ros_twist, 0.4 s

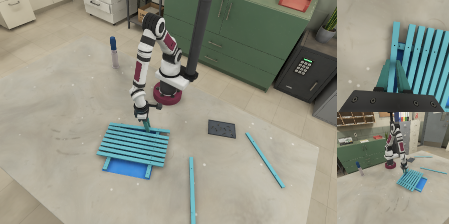R 282 64 26, -9 18 -98, 88 47 0, 17. Camera 809 436 902, -59 -30 -75, -54 84 9

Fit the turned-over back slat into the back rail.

twist: {linear: {x: -0.003, y: -0.002, z: -0.003}, angular: {x: 0.00, y: -0.01, z: 0.01}}
gripper: {position: 0.000}
